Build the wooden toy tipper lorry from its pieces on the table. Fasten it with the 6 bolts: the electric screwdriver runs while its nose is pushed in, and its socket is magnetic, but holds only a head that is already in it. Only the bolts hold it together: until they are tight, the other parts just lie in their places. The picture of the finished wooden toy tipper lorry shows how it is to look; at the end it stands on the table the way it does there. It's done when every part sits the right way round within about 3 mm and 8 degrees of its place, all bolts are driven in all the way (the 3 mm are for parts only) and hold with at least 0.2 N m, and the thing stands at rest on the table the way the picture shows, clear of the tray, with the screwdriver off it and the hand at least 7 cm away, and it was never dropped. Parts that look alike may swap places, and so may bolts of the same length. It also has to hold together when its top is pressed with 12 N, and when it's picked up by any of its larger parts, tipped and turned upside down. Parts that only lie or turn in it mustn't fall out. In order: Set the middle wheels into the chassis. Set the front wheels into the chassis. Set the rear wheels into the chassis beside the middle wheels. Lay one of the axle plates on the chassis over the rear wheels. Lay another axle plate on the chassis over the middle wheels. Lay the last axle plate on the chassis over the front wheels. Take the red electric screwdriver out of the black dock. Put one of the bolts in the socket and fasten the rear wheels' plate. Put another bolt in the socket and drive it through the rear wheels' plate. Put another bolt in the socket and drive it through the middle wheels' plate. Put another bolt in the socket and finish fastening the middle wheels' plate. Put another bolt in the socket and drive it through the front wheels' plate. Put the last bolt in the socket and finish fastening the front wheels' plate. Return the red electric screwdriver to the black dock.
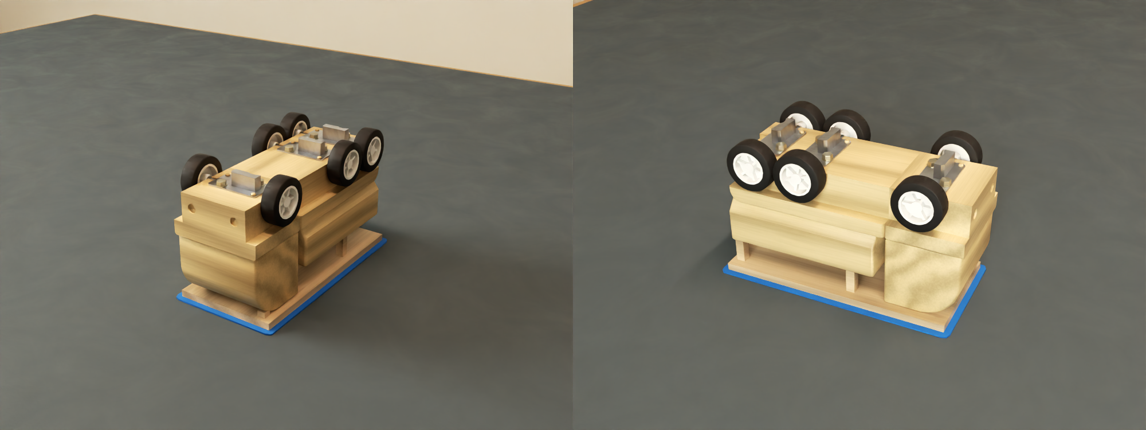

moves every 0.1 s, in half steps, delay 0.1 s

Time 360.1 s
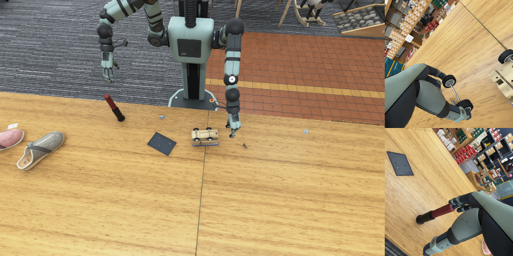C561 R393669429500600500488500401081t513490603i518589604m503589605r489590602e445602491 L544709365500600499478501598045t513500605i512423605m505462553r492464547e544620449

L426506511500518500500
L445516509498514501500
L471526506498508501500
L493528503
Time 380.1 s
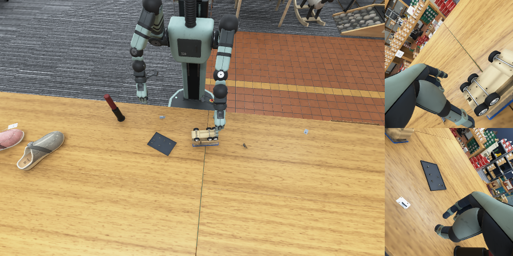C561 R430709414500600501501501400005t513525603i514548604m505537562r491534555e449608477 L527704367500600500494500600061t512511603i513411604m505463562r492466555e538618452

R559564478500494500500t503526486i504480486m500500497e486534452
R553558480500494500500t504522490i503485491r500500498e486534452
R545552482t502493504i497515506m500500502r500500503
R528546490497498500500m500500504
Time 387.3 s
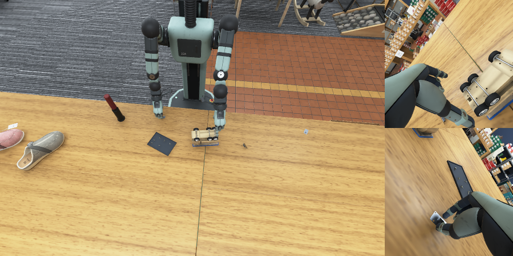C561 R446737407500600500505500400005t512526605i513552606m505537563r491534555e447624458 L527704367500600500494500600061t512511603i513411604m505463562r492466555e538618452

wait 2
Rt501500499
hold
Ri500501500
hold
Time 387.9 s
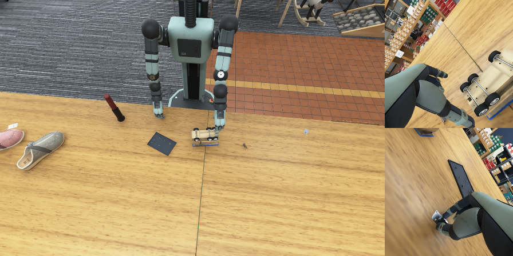C561 R446738407500600500505500400005t513527604i513552605m505537563r491534555e447625458 L527704367500600500494500600061t512511603i513411604m505463562r492466555e538618452

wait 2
R501498502t500501500i500498500
Rt500503500i501495500
hold
Rt500503501i501495500
Rt500503501i500499500
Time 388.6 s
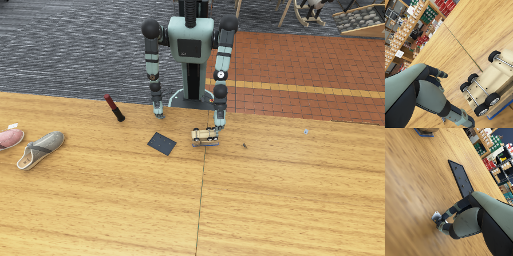C561 R446738407500600500505500400001t513529604i514548606m505537563r491534555e447625458 L527704367500600500494500600061t512511603i513411604m505463562r492466555e538618452

hold
Rt500503498i500495498m500500499
Rt500506497i501491497m500500497r500500497
R498500501
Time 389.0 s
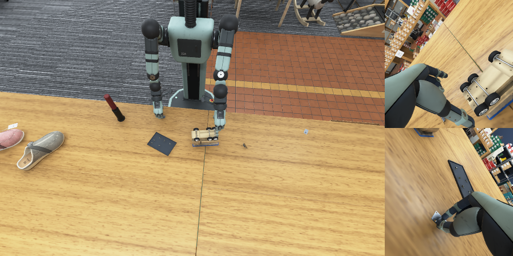C561 R446737407500600500505500400000t513531604i513547605m505537562r491534555e447625458 L527704367500600500494500600061t512511603i513411604m505463562r492466555e538618452

Rt500506498m500500497
Rm500500497r500500498
Rt501507498r500500498
Rm500500497r500500498
Rr500500498
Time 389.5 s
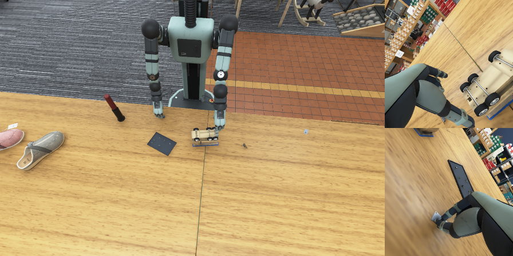C561 R446738407500600500505500400000t513530604i514545605m505537557r491534551e447625458 L527704367500600500494500600061t512511603i513411604m505463562r492466555e538618452

Rm500500498r500501498
Rm500500498
Rr500501499
Rr500501499
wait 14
Ri501495498
hold
Rt502507498
hold
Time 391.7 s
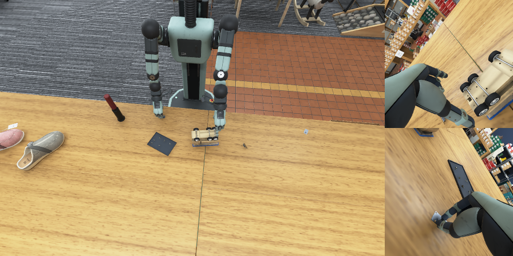C561 R446738407500600500505500400000t513531604i514545605m505537554r491536548e447625458 L527704367500600500494500600061t512511603i513411604m505463562r492466555e538618452

hold
hold
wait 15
R500488503
R501466502
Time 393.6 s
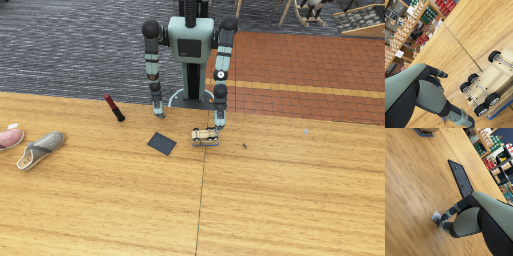C561 R446737407500600500505500400000t513531604i514545605m505537554r491536548e447625458 L527704367500600500494500600061t512511603i513411604m505463562r492466555e538618452

R504440499500494500500
R510420497500480500500
R516410492500466500500
R524406488499454498500
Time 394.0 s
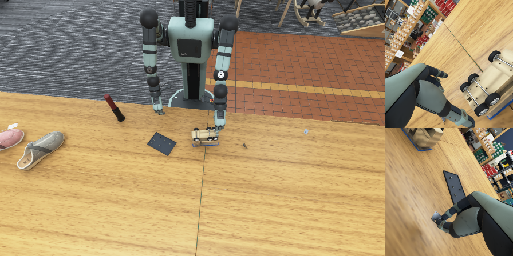C561 R448724406500600500515500401000t514531604i514545605m505537554r491536548e446617465 L527704367500600500494500600061t512511603i513411604m505463562r492466555e538618452

R528408487499446498500
R530408486499442498500
R530408486499442498500
R530408486499444498500
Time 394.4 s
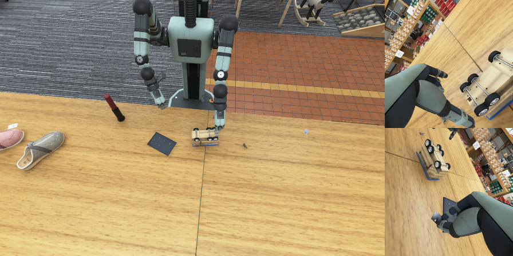C561 R454704403501600499553499415000t514531604i514545605m505537554r491536548e439610474 L527704367500600500494500600061t512511603i513411604m505463562r492466555e538618452

R530408483500444500500
R531408485500444500500
R531408488500442497500t500506498
R530410489500442497500
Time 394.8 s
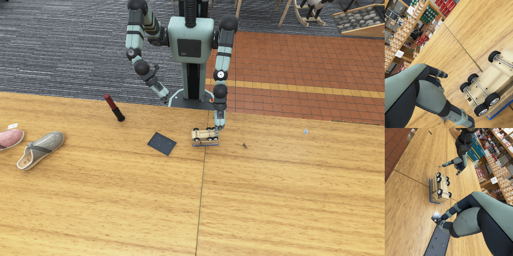C561 R461684399502600499583498444000t514531604i514545605m505537554r491536548e433609476 L527704367500600500494500600061t512511603i513411604m505463562r492466555e538618452

R528414487499444498500
R528420487499448498500
R525428490499456498500t501506498 L501498502
R519440492498464501500
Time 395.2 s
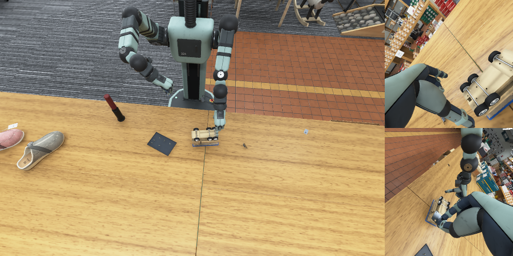C561 R467666396503600500598497482000t513531604i514545605m505537554r491536548e426616467 L527704367500600500494500600061t512511603i513411604m505463562r492466555e538618452

R512456496498474501500
R504480499
hold
hold
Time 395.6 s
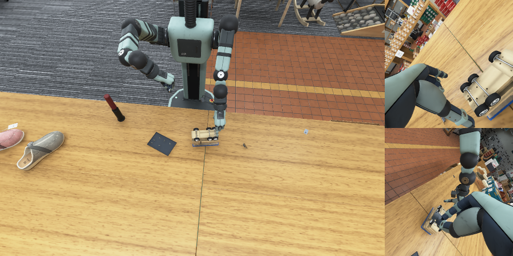C561 R469659395503600499600497497000t513531604i514545605m505537554r491536548e424625460 L527704366500600500494500600061t512511603i513411604m505463562r492466555e538618452

hold
hold
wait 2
B502505500
B505515500
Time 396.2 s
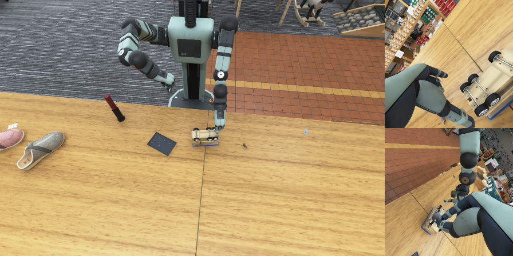C561 R469659395503600499600497497000t513531604i514545605m505537554r491536548e424625460 L527704367500600500494500600061t512511603i513411604m505463562r492466555e538618452

R504500502500498500500 B510527500
B514538500
R512500498 B517547500
B519554501
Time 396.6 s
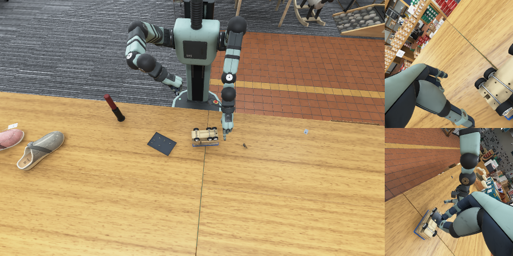C561 R481659389503600499600497498000t513531604i514545605m505537554r491536548e434625454 L539704360500600500494500600061t512511603i513411604m505463562r492466555e548618447

B521558501
B522559500
B521559500
B520555500
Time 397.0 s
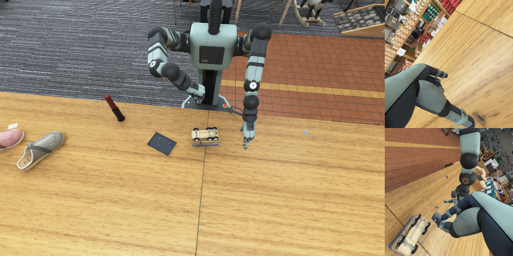C561 R505659377503600499600497498000t513531604i514545605m505537554r491536548e457625443 L564704349500600500494500600061t512511603i513411604m505463562r492466555e571618435

B518549500
B515540500
B511531500
B507519500
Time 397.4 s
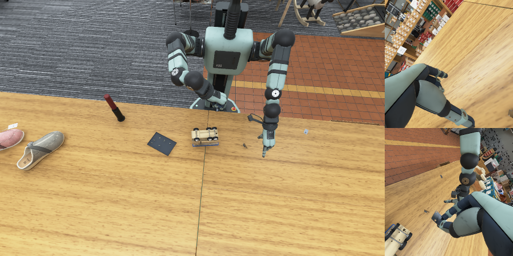C561 R525659367503600500600497498000t513531604i514545605m505537554r491536548e477625433 L583704339500600500494500600061t512511603i513411604m505463562r492466555e591618425

B502508500
hold
hold
hold
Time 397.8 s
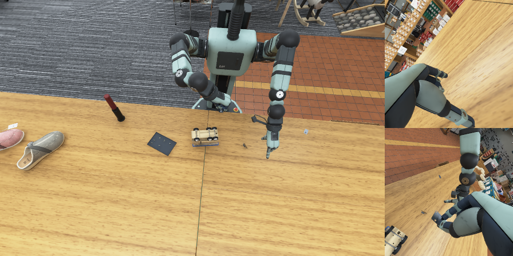C561 R527659366503600499600497498000t513531604i514545605m505537554r491536548e482625431 L586704338500600500494500600061t512511603i513411604m505463562r492466555e596618423

hold
hold
hold
hold
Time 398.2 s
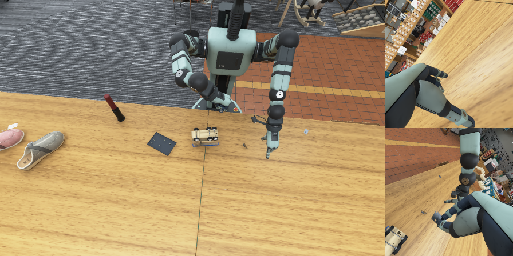C561 R528659366503600500600497498000t513531604i514545605m505537554r491536548e482625430 L586704338500600500494500600061t512511603i513411604m505463562r492466555e596618423

hold
hold
hold
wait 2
R501502504
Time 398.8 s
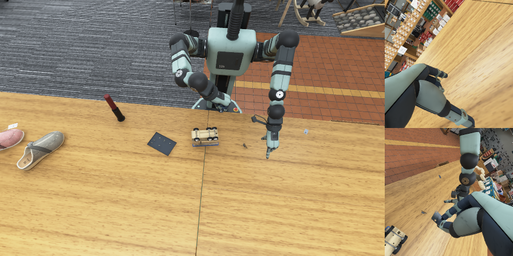C561 R528659366503600499600497498000t513531604i514545605m505537554r491536548e482625430 L586704338500600500494500600061t512511603i513411604m505463562r492466555e596618423

R500518503
R500538503
R500560503
R500576503
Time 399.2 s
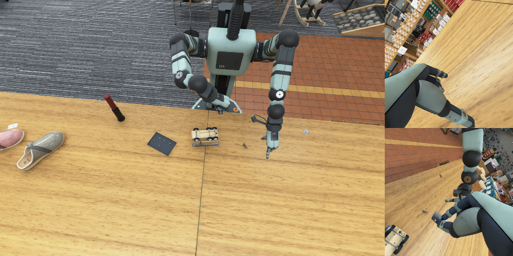C561 R528663366503600499600497498000t513531604i514545605m505537554r491536548e482625431 L586704338500600500494500600061t512511603i513411604m505463562r492466555e596618423

R498586504
R499590506
R499590506
R500592503
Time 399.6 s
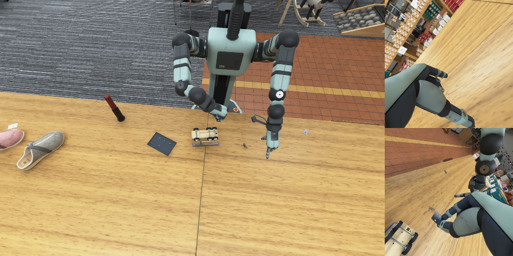C561 R527681366503600499600497498000t513532604i514545605m505537554r491536548e486624430 L586704338500600500494500600061t512511603i513411604m505463562r492466555e596618423

R500590503
R497586503
R497576503
R498568504
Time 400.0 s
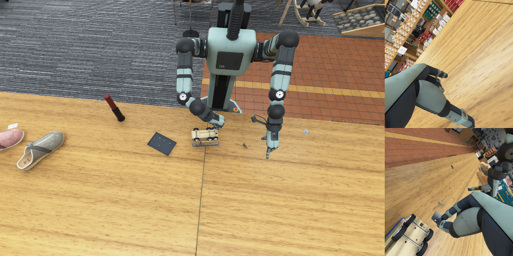C561 R527701366503600499600497498000t513532604i514545605m505537554r491536548e489629426 L586704338500600500494500600061t512511603i513411604m505463562r492466555e596618423

R500554503i501494498
R501540502
R501522502
hold
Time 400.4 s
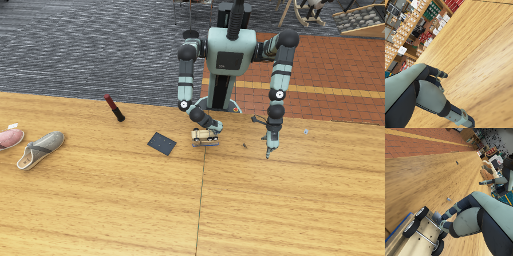C561 R527713366503600499600497498000t513532604i514545605m505537554r491536548e491634422 L586704338500600500494500600061t512511603i513411604m505463562r492466555e596618423

R500498503
hold
hold
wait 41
R500506503
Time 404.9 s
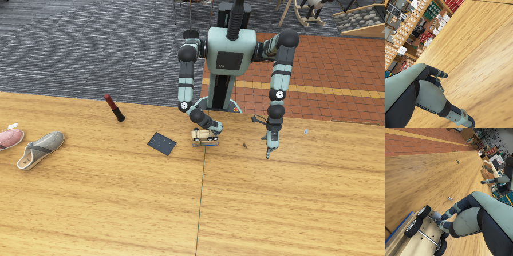C561 R527714366503600499600497498000t513532604i514545605m505537554r491536548e491634422 L586704338500600500494500600061t512511603i513411604m505463562r492466555e596618423

R500514503497500500500
R500514503496498498500
R500508503
hold
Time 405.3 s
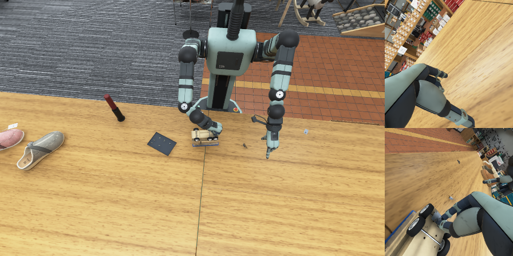C561 R527717366504600498600496499000t513532604i514545605m505537554r491536548e491635422 L586704338500600500494500600061t512511603i513411604m505463562r492466555e596618423

R500498503
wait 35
R500500503
R500502503
R501502504
hold
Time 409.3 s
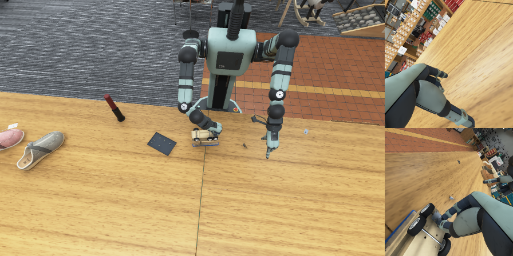C561 R527717366504600498600496499000t513532604i514545605m505537554r491536548e491635422 L586704338500600500494500600061t512511603i513411604m505463562r492466555e596618423

hold
R500500503
R498500501
R500500500
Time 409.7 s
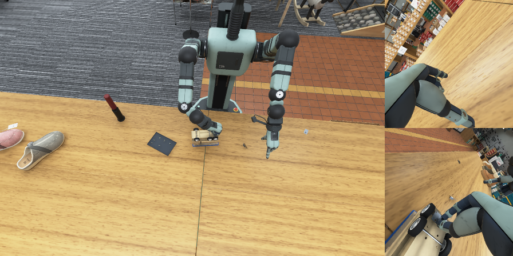C561 R527717366504600498600496499000t513531604i514545605m505537554r491536548e491635422 L586704338500600500494500600061t512511603i513411604m505463562r492466555e596618423

R501500502
R503500503
R503500503
R504500502
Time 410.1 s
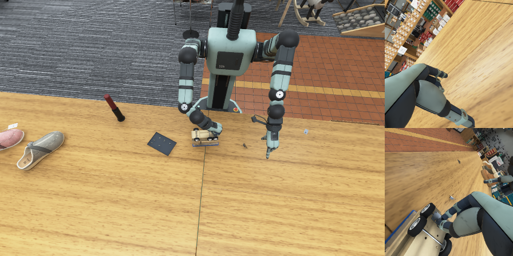C561 R527717366504600498600496499000t513531604i514545605m505537554r491536548e491636421 L586704338500600500494500600061t512511603i513411604m505463562r492466555e596618423

R501500502
R498500504t501506498
R495500504
R495500504
R495500504
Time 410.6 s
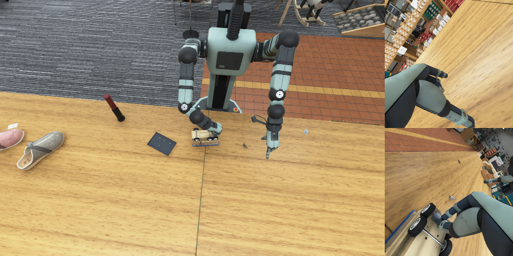C561 R527718366504600498600496499000t514531604i514545605m505537554r491536548e491636421 L586704338500600500494500600061t512511603i513411604m505463562r492466555e596618423

hold
R500500503
hold
R501500502
hold
hold
hold
R500500503
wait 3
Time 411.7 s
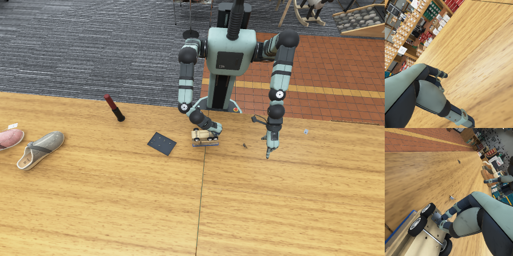C561 R527718366504600498600496499000t514531604i514545605m505537554r491536548e491636421 L586704338500600500494500600061t512511603i513411604m505463562r492466555e596618423

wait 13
Rt502505499
hold
hold
hold
hold
hold
hold
hold
Rt501506498
hold
hold
hold
hold
hold
hold
hold
hold
hold
hold
hold
Rt502512496i502488495m500500501r500500501
R500498503t503524488i504476487
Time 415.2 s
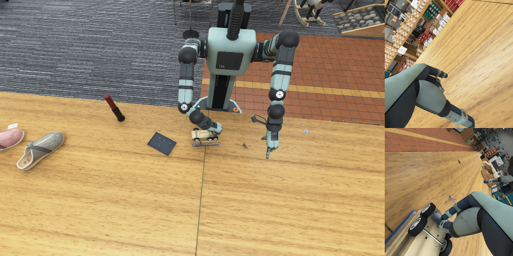C561 R527718366504600498600496499000t514531604i514545605m505537554r491536548e491636421 L586704338500600500494500600061t512511603i513411604m505463562r492466555e596618423

Rt502516493i503484492
Rt500502499i500498499m500500499r500500499
Rt500499500i500501500m500500499r500500499
Rt500499500i500502500
